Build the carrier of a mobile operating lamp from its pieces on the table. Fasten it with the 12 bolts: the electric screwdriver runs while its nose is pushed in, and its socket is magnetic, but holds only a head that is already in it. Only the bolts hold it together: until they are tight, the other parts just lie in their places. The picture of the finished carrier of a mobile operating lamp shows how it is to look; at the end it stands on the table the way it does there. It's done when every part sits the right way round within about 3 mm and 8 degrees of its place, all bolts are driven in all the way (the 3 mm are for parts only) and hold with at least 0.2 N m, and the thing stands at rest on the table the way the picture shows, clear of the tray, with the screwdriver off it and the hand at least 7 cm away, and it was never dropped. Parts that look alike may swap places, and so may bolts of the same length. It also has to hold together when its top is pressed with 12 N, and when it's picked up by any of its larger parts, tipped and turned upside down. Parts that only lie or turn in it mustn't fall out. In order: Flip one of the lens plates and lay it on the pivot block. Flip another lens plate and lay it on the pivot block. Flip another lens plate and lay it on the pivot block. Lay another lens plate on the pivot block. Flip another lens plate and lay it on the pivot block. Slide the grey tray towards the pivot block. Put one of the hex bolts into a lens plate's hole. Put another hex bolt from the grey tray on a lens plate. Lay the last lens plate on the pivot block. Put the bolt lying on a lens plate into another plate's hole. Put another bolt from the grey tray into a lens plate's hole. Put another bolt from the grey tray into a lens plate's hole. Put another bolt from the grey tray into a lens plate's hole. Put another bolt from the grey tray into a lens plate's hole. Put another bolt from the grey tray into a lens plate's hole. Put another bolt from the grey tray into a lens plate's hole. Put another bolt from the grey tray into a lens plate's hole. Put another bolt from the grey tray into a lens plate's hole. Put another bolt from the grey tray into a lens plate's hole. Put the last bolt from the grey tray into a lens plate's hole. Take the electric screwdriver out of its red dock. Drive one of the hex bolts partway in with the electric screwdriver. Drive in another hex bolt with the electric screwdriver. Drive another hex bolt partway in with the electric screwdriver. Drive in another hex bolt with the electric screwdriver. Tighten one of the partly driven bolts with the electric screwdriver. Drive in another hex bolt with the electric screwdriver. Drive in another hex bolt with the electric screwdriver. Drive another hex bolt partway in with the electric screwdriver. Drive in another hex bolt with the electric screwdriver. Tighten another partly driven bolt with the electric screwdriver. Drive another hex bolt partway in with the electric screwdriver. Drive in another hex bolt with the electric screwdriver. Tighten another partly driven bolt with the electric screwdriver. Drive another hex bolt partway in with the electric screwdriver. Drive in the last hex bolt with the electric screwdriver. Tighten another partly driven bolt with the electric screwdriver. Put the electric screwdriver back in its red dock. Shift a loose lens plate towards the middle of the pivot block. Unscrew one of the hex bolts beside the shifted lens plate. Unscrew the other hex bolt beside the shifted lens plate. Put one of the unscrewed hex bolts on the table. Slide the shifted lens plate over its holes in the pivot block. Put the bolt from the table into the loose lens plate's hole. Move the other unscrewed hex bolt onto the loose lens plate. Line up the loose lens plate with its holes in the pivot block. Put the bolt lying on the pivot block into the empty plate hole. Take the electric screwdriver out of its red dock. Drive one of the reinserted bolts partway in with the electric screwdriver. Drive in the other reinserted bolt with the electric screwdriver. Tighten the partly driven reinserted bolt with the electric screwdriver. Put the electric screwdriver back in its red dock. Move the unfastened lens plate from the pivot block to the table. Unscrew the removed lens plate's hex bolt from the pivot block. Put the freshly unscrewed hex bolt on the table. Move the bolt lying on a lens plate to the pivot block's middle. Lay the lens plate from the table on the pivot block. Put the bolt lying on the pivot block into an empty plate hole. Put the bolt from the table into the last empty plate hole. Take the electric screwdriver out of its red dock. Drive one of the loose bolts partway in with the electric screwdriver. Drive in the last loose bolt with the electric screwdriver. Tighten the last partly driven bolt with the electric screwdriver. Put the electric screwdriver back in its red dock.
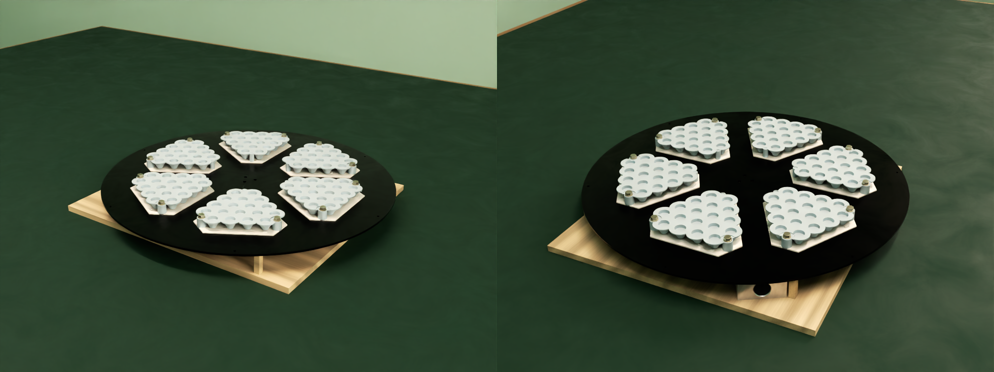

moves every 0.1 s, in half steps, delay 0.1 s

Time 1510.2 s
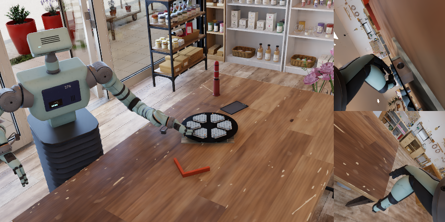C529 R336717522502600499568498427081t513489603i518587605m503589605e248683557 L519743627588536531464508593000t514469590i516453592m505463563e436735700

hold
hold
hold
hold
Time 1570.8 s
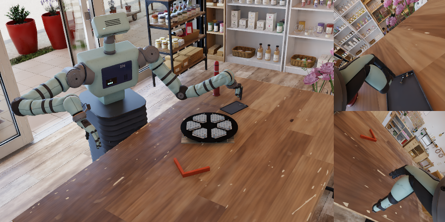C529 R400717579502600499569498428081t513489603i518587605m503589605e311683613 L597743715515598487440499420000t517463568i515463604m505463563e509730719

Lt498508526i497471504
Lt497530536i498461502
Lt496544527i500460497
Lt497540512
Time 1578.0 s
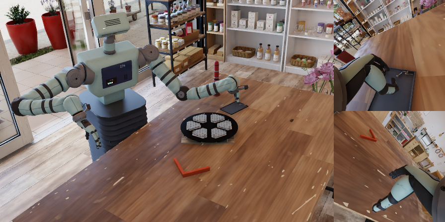C529 R400717579502600499569498428081t513489603i518587605m503589605e311683613 L593747711525597494491496401013t514479591i514443591m506463562e509724704

L504502501499498499500i500505500
L507504501499496499500t500498500i500505500
L508504500500494500500t500498500
L507504499t500498500
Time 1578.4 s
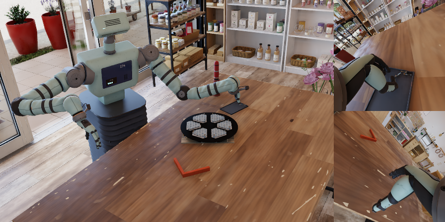C529 R400717579502600499569498428081t513489603i518587605m503589605e311683613 L594749711525597494494496400005t515474591i515449591m506463562e511722704

L507504501500496500500t500498500
L507504501499494499500t500497500
L506504500t500500499i500502499
L506506500500496500500t500498498i501504498m500500498
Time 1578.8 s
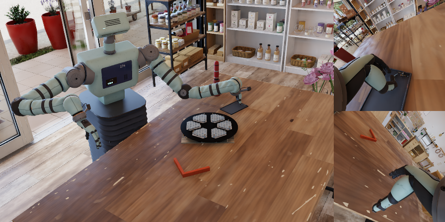C529 R400717579502600499569498428081t513489603i518587605m503589605e311683613 L596750711525597495497495400002t515471591i515451591m506463562e513721704

L503506500t500495497i501506497m500500497
L501506501
L500508503t500500501i499497502m500500502
L497506503t500502502m500500502
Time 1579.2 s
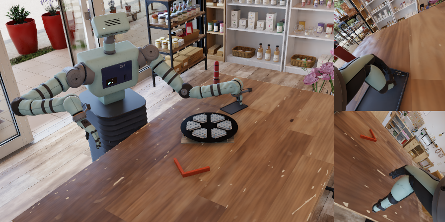C529 R400717579502600499569498428081t513489603i518587605m503589605e311683613 L597753711525597496499496400000t515467588i516456589m506463560e514720704

L497508503
L497510503m500500501
L499498501
Li500498501
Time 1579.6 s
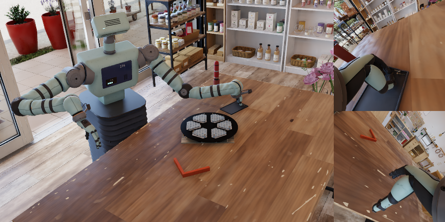C529 R399717579502600499569498428081t513489603i518587605m503589605e311683613 L596754711526597496499496400000t515469590i516453591m506464562e513721704

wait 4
Li499498501
hold
L499502504
L499502501
L500504497
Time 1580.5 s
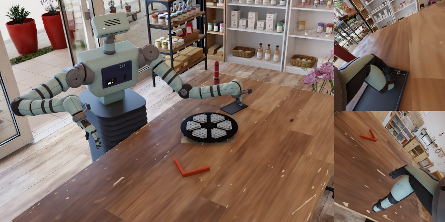C529 R400717579502600499569498428081t513489603i518587605m503589605e311683613 L596754711526597496499496400000t515470590i515452591m506464562e513721704

L500504494
L500504492
L500506489
L500506489
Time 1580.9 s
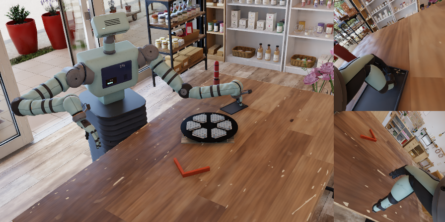C529 R399717579502600499569498428081t513489603i518587605m503589605e311683613 L596754709526597496499496400000t515470590i515450591m506464562e513720704

L499506490t500499500
L500506492t500497499i500503499m500500499
L500506494t500495498i501505498m500500497
L500506497t500495498i501505498
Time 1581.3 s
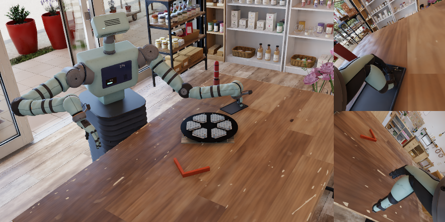C529 R399717579502600499569498428081t513489603i518587605m503589605e311683613 L596754707526597496499496400000t515468590i515451590m506464562e514719703

Lm500500497
Lt500499500i500501500m500500497
Lt500500501i500500501
Lt500501501i500499501m500500497
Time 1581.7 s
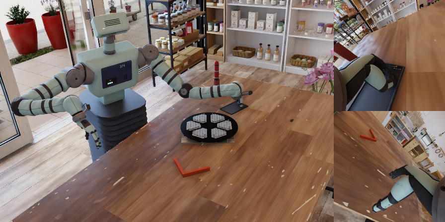C529 R399717579502600499569498428081t513489603i518587605m503589605e311683613 L596754707526597496499496400000t515466588i516454589m506463558e514719703

Lt500502501
Lm499500500
Lt500499500i500501501m500500501
hold
